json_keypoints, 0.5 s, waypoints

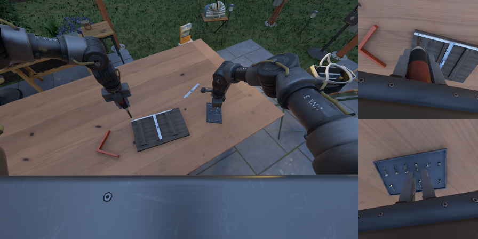R 614 -212 40, 0 0 -100, 100 -6 0, 13. L 529 279 184, -1 0 -100, 34 -94 0, 32. Base. Head 0 60. Camera 118 1 751, 50 0 -87, 0 -100 0
{"right": {"points": [613.8, -212.3, 160.2, 597.3, -211.2, 40.2, 630.2, -213.3, 40.2]}, "left": {"points": [529.8, 279.0, 304.0, 537.6, 254.3, 184.0, 519.9, 303.0, 184.0]}, "base": [0.0, 0.0, 0.000], "head": [-0.001, 1.048]}

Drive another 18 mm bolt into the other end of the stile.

{"right": {"points": [612.8, -212.2, 158.7, 596.1, -210.9, 38.8, 629.0, -213.0, 38.7]}, "left": {"points": [528.3, 277.6, 297.8, 533.0, 263.3, 177.8, 522.7, 291.9, 177.9]}, "base": [-0.1, 0.0, 0.000], "head": [0.001, 1.046]}
